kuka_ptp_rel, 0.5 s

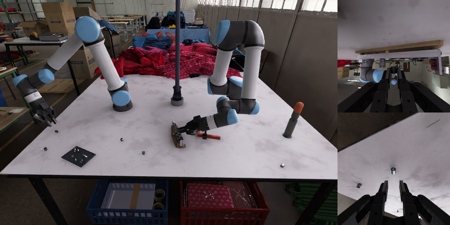R joints -72 15 114 109 75 -144, 378 -772 77, 15 39 -91, -93 37 0, 26. L joints 5 26 133 149 25 80, 433 31 66, -15 -90 -42, 99 -17 0, 15. Camera 1267 -17 686, -85 -3 -52, -3 100 -1

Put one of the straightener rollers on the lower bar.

L: PTP_REL {A1 -0.02, A2 1.73, A3 0.05, A4 1.74, A5 0.00, A6 -0.04}
L: GRIP(12.6)
